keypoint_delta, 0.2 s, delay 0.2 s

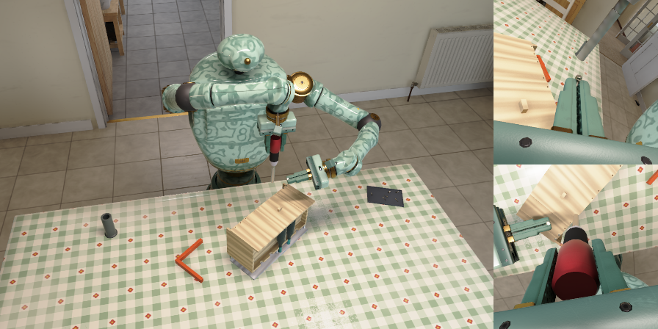R 99 873 1054, 0 100 0, -98 0 -19, 36. L 162 1028 1070, -96 22 -17, -24 -34 91, 2. Base. Camera 1318, 1 67 74, 100 -1 0

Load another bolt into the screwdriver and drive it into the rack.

R500499500466501494536500507 L466541488497472497493458503 B500500500
